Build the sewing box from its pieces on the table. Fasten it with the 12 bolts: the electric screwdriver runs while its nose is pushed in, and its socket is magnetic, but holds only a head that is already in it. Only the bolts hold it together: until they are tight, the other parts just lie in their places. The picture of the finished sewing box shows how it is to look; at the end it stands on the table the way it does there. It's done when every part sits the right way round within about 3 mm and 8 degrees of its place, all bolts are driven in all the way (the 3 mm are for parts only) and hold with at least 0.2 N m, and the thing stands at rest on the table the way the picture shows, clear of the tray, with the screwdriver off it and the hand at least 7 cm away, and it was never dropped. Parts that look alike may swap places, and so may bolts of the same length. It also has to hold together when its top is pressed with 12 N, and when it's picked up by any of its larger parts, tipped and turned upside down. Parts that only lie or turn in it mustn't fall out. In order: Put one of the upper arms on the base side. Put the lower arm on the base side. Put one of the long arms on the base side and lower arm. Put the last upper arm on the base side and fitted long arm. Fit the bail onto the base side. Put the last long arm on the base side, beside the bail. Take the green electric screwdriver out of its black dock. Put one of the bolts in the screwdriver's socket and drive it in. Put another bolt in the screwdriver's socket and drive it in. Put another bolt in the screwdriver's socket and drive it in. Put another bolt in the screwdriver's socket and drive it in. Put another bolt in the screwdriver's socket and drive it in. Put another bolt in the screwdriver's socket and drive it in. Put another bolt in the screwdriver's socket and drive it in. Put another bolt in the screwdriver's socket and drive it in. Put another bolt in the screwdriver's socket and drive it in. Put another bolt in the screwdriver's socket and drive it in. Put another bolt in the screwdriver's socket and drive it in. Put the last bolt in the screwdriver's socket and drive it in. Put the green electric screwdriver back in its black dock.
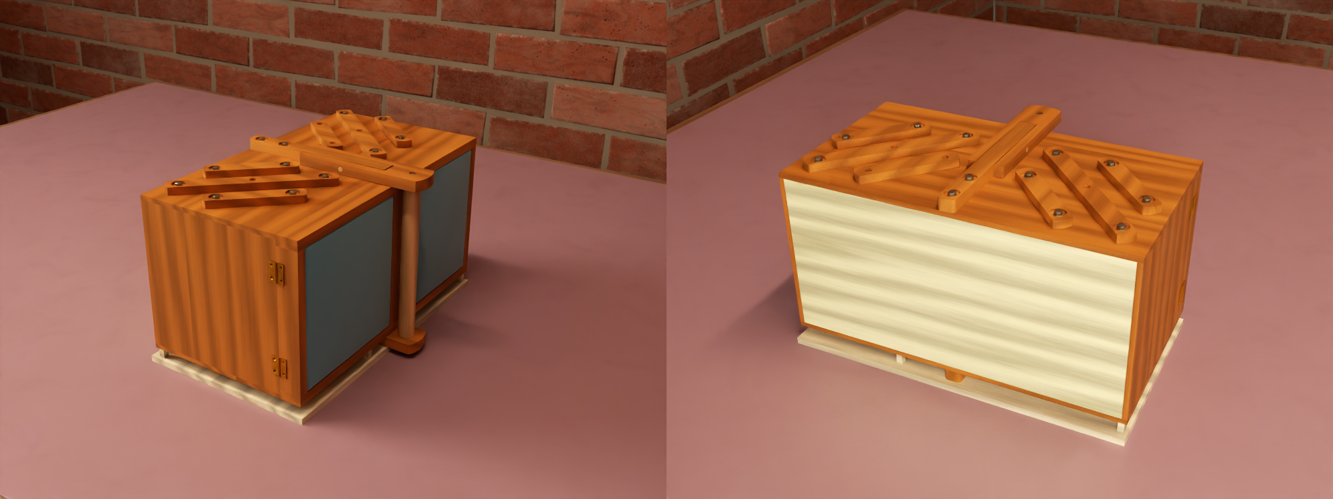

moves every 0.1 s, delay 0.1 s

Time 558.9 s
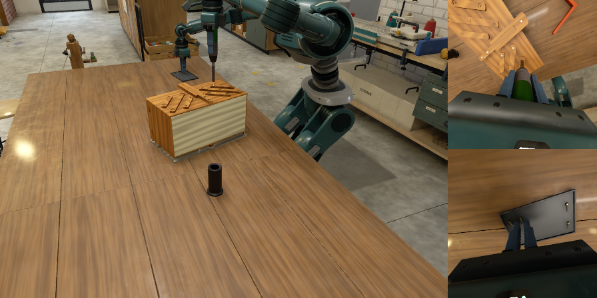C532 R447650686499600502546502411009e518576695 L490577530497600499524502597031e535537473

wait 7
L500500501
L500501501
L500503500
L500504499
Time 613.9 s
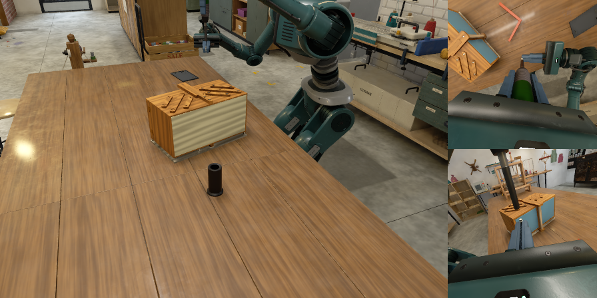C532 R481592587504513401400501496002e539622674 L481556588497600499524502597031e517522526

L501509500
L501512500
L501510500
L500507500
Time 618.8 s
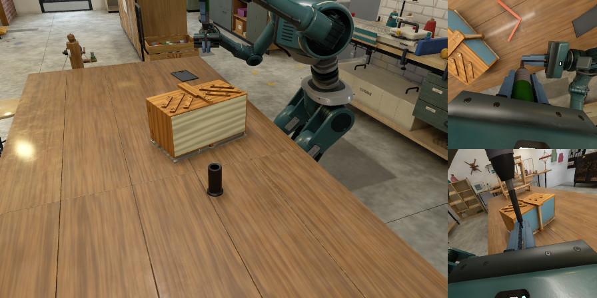C532 R481592587504514401400500496005e539622674 L482563588498600499524502597031e515525524

R500501500500500500506 L500498500
R500503500 L500496500
R500505500 L500492500
R500505501 L500486500
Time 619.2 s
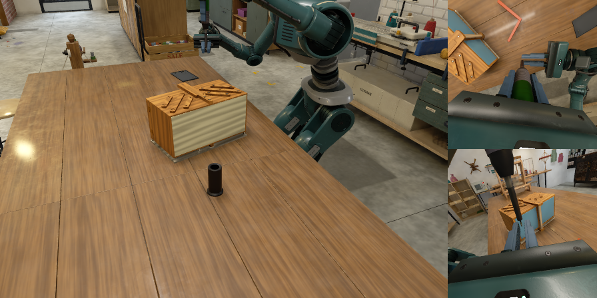C532 R481593587504514401400500496011e539623674 L481561588498600499524502597031e516524525

R500504506 L500482499
R500502513 L500479498
R499501521500500500497 L498482493
R497503529e508499511 L495492484
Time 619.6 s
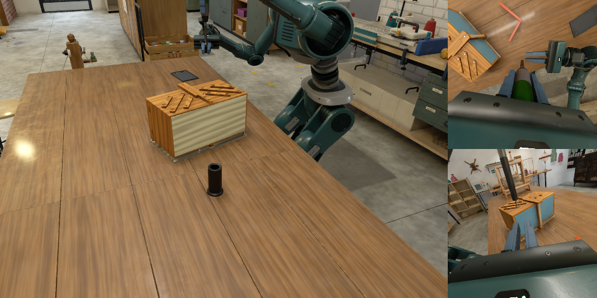C532 R480594593504514401400500496011e541622677 L481553587498600499524502597031e517521526

R496505529501501497500 L493500475
R496507521503501491500 L493505469
R495510516506502484500 L493506467e503502472
R494514517509505476500 L493507467
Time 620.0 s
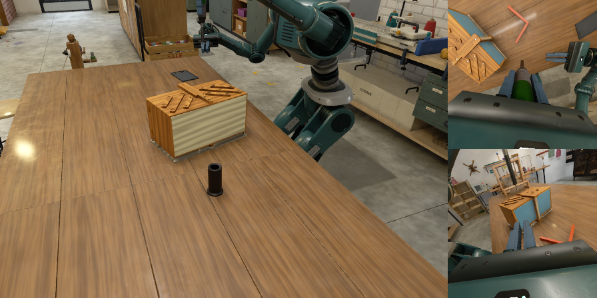C532 R479597602504516401401510498007e543621681 L479555576497600499524502597031e517522518

R493516519511507470500 L493507468e505502474
R493516519512509468500 L493507467e508498475
R493516519513510468500 L493505466
R494515518513512468500 L493505466
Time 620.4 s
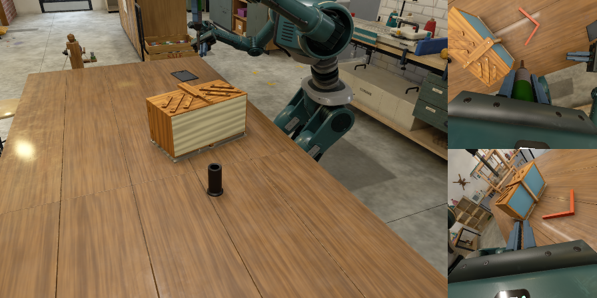C532 R475606612504533406419556517007e541612691 L475558560497600499524501597031e521523504

R494514518512514469500 L493507465
R494514517512515469500 L493507465
R494513516513516470500 L492506465
R494512515513517471500e494487507 L492506467
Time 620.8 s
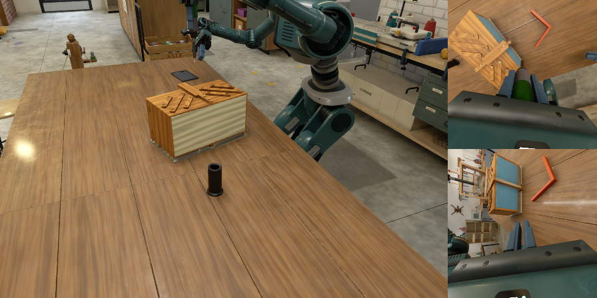C532 R473612620502549413458580544007e539604696 L472561544497600499524502597031e523527494

R495512515512519471500 L493506468
R496511516512521472500 L493506468
R496511516513522474500 L493506467
R495511514512522475500 L493505466
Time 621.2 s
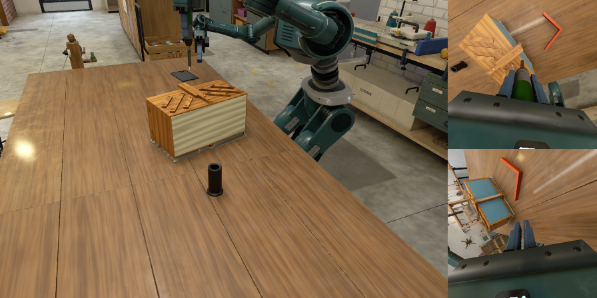C532 R471617626501562422503578562007e538600699 L469564532498600499524502597031e525529488

R495511514512524475500 L493505467e508503487
R495511515512525476500 L492506469
R495511516512526478500 L493506473
R495511516513527479500 L495506477
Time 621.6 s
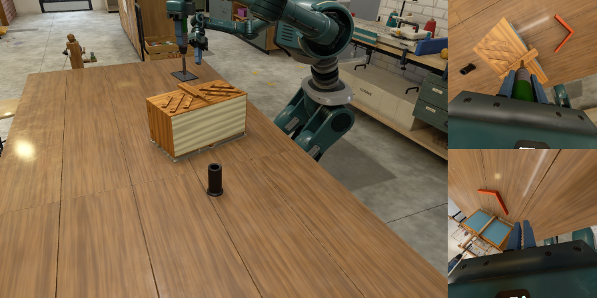C532 R470622633500575434552556564007e535596700 L466567518498600499524502597031e529531482

R494510516513528480500 L496508482
R494510516512529481500 L497511488
R494511516512530483500 L498511494
R495511517512531484500 L499508498
